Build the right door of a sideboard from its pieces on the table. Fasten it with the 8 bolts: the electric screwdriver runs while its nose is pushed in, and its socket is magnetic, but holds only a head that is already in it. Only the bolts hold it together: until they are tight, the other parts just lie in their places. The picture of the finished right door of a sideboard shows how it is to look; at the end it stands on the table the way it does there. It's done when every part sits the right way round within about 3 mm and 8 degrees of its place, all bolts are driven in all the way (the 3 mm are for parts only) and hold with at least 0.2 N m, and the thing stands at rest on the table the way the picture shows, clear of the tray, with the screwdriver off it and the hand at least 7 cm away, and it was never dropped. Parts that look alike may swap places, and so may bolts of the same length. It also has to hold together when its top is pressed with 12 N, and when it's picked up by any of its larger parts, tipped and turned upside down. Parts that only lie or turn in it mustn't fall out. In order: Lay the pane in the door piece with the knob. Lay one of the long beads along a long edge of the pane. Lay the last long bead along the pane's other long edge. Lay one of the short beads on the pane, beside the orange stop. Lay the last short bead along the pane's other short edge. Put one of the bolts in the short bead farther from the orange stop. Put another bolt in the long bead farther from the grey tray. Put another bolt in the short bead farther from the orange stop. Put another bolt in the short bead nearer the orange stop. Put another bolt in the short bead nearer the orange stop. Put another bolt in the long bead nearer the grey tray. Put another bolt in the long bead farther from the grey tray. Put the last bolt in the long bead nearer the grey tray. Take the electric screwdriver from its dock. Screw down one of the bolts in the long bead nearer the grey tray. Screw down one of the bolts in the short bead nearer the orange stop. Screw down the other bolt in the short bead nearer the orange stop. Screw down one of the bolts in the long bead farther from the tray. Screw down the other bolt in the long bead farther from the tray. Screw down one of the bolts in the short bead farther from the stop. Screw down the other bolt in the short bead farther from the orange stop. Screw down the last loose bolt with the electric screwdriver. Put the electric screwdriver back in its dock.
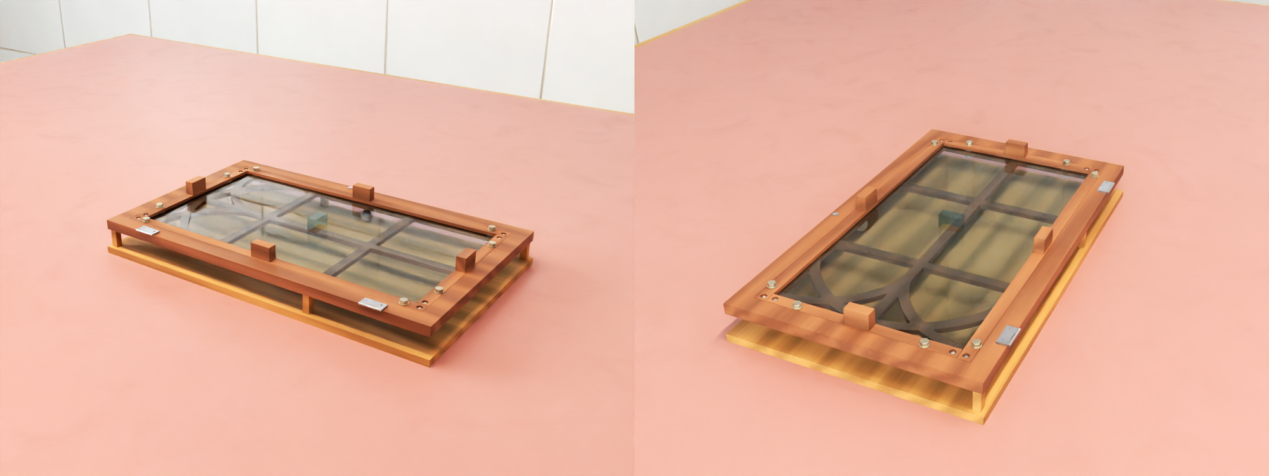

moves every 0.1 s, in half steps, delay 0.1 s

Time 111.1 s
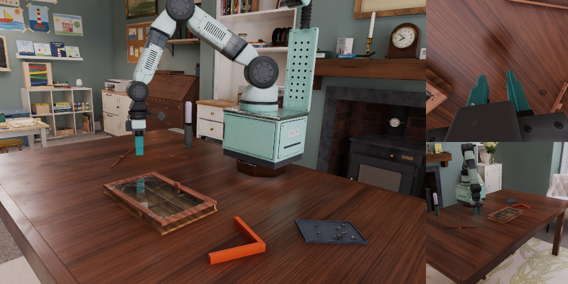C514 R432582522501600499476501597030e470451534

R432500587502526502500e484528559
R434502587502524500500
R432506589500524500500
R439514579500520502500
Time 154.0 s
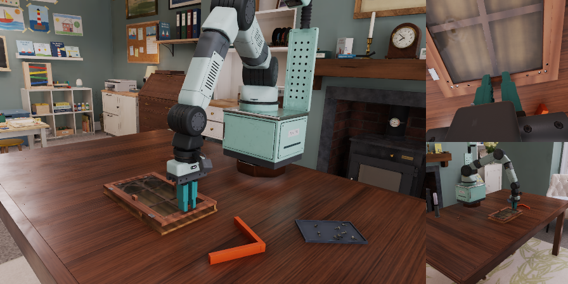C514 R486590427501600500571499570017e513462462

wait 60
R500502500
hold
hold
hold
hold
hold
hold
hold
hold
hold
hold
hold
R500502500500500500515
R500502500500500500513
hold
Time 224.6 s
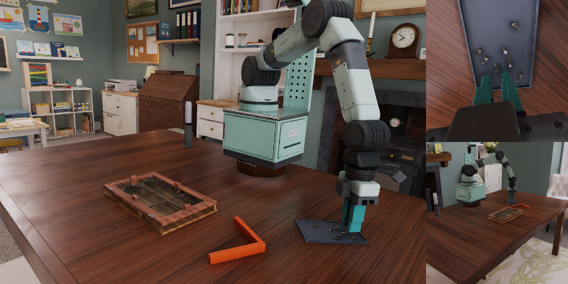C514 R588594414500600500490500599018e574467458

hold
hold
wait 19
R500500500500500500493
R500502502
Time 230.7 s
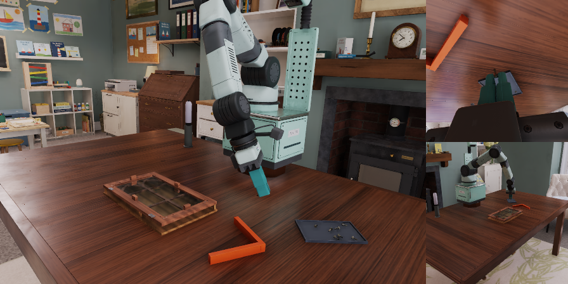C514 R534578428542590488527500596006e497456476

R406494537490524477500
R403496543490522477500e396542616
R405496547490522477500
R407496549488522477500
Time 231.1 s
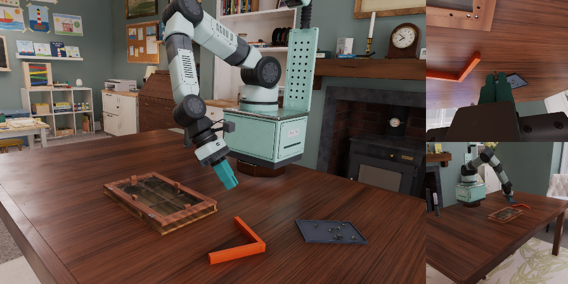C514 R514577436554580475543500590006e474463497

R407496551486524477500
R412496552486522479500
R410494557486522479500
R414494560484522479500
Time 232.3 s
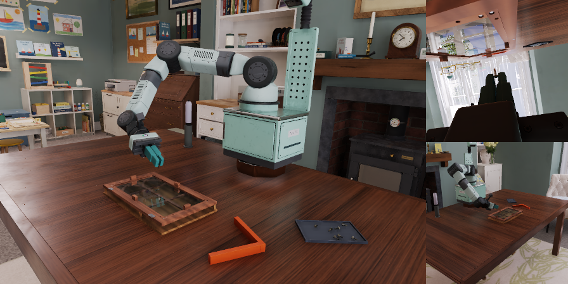C514 R459574474557538427579499561006e458492562

R455532537
R470540522e498544502
R487538509
R496530502
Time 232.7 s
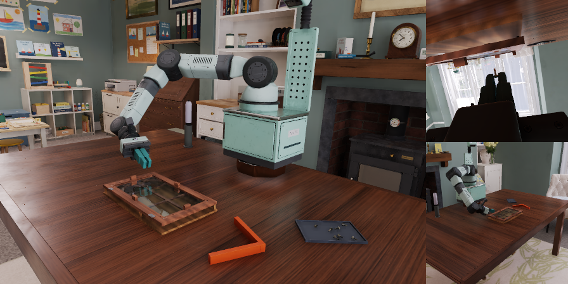C514 R448580482555534424581499558006e458501564

hold
hold
hold
R500500500
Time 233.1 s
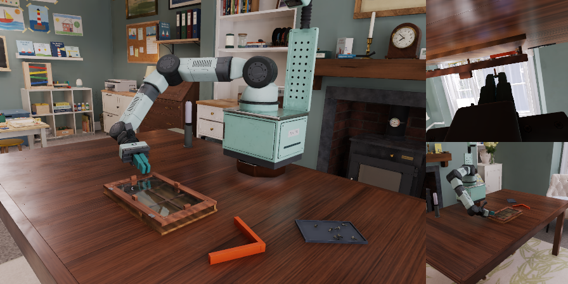C514 R448584483555534424581499558006e458504564

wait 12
R500502498
R498504498
R498504500
R500504502
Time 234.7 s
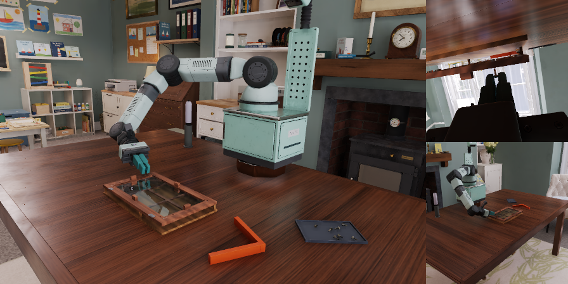C514 R448585482555534424581499558006e458505564

R502504500
R500504500
R500504500
hold
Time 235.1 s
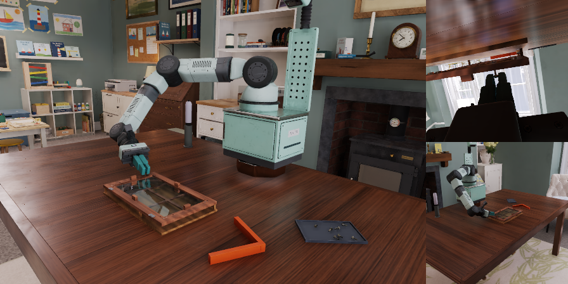C514 R448585483555534424581499558006e458505563

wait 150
R500502500
hold
R500504500500500500514
R500504500500500500505
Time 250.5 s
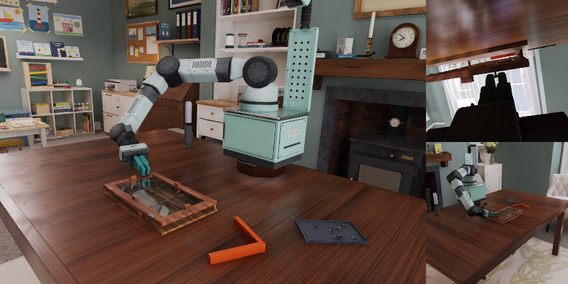C514 R448586483555534424581499558006e458506563

hold
hold
hold
hold
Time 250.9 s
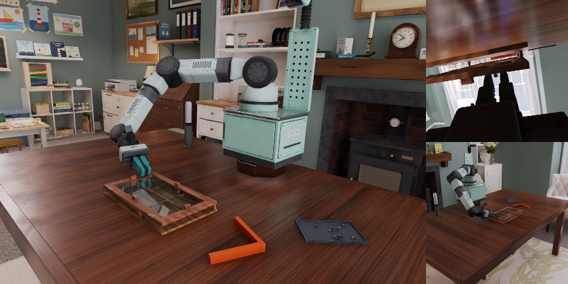C514 R448587483555534424581499558011e458506563

R500498500
R502486498
R506470496
R523462482502498502500
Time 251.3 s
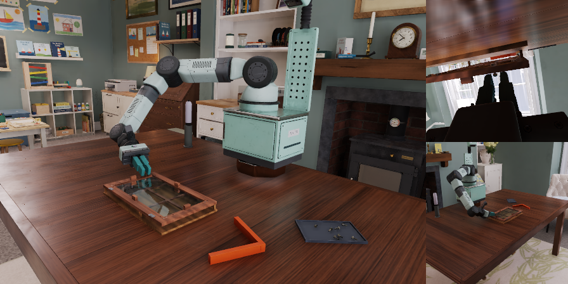C514 R448585482555534424581499558011e458505563

R545466463504496504500
R568478445509492507500
R580492436515488511500
R585498430517486515500e494448440
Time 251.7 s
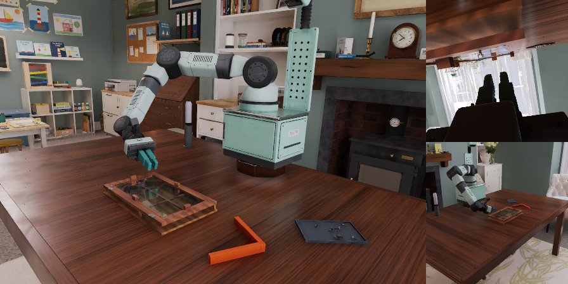C514 R457579475556538427580499561011e457496561

R583500432519484517500
R583500434519482519500
R585502432520482521507
R584504438520484521500
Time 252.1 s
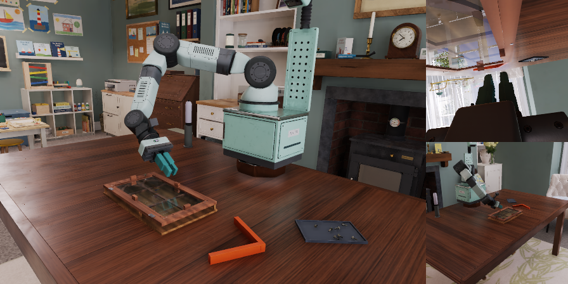C514 R475579461558554440572500569011e456484546

R586504440520482521500
R586504442518482521500e528452388
R588502442516482521500
R592500445516484521500
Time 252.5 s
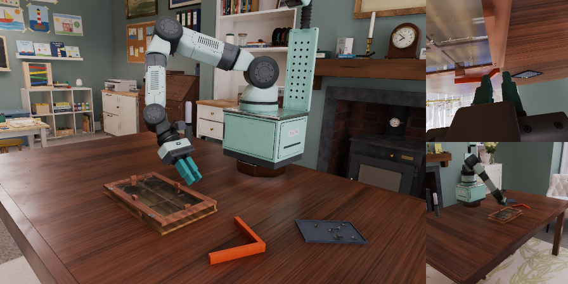C514 R491580449556569454564499577018e460473523

R597502449516482523500
R593504457516484523500
R595504457514484523500
R597502459514482523500
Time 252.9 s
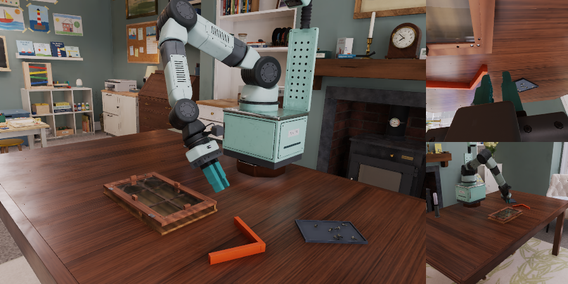C514 R510580438549581469553500585018e474463497

R600502463512482525500
R600502467510482525500
R600502473510484525500
R604502474510482525500
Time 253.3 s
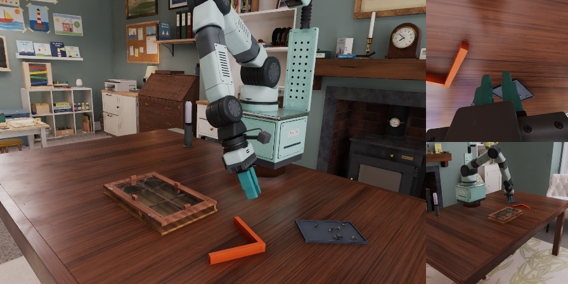C514 R533581430536592484541500591018e500455474

R605502476510482525500
R605502480510482525500
R605502480508484526500
R607506480506484526500e662512494
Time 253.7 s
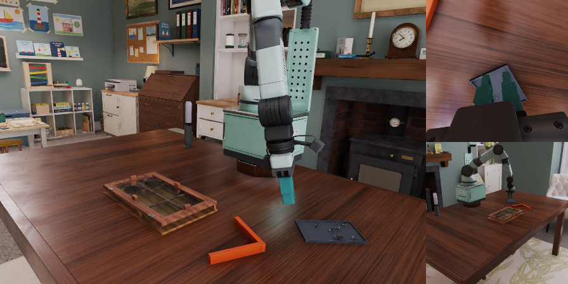C514 R555582425519598495529499596018e537451463

R607508480504484524500
R597514481503488518500
R589524482503492512500
R565538487501494508500
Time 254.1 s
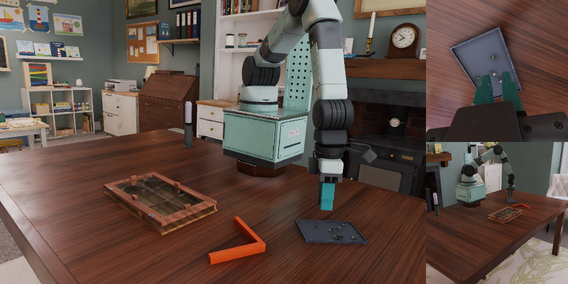C514 R576583420504600499519500598018e567455462

R544548493500496504500
R518544497
R506536500
R500520500
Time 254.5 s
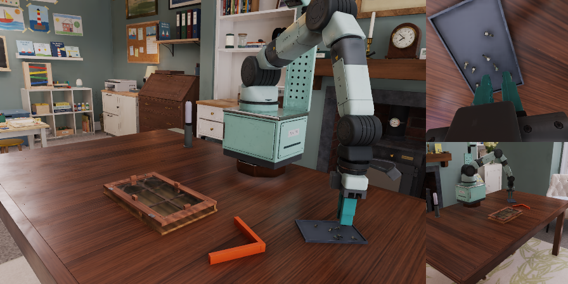C514 R586592418500600500517500599018e578464461

hold
hold
hold
hold
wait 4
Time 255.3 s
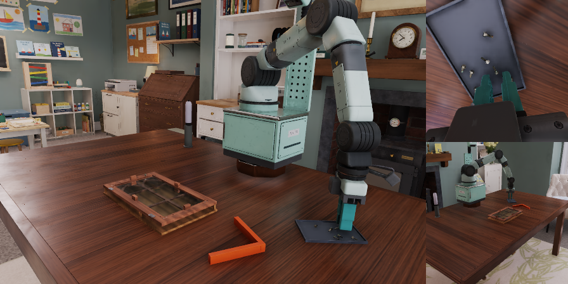C514 R586595418500600500517500599018e578466460

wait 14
R500500500500500500493
R500502502
R500506502500498500500
R500508502
R500508500
R500508500
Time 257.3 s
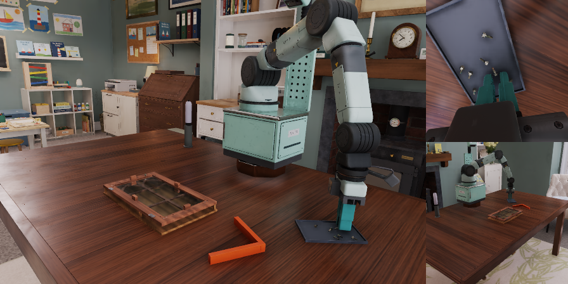C514 R586596419500600500516500599011e578467459

R500508500
hold
R500502498
R500502498500500500489
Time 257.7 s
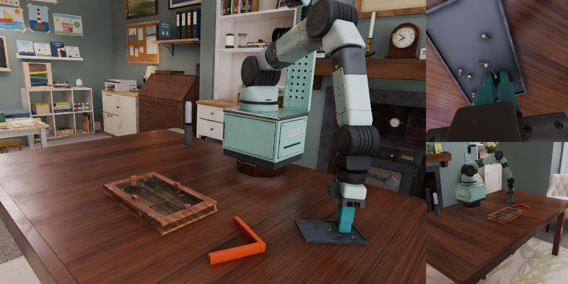C514 R586597419500600500516500599011e578468459

hold
hold
hold
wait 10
R500492502
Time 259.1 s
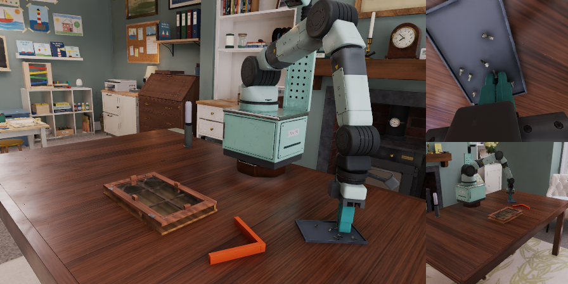C514 R586597419500600500516500599006e578468459

R500474502
R492450499500502498500
R476434500500504496500
R450434502499508492500
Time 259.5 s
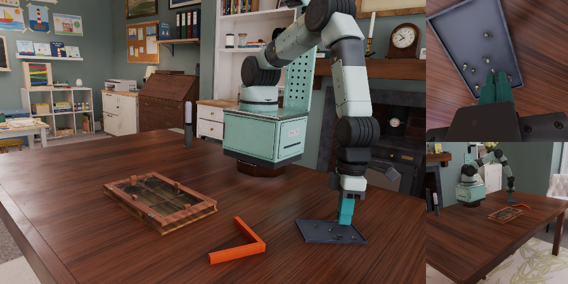C514 R586592419501600500516500599006e577464461

R424448501499512488500
R404466499497518482500
R396482499496524478500
R392490502494526476500
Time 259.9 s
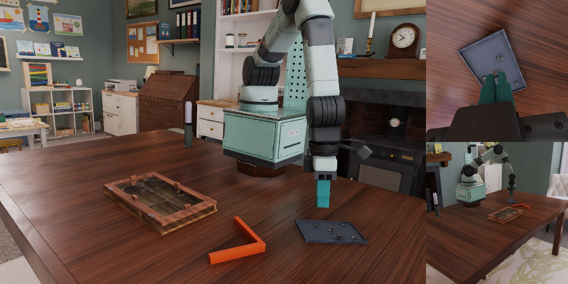C514 R571581419509600498525500597006e560453462

R390494502492526474500
R396494501492524474500
R394494502492526476500
R392494502490526477500
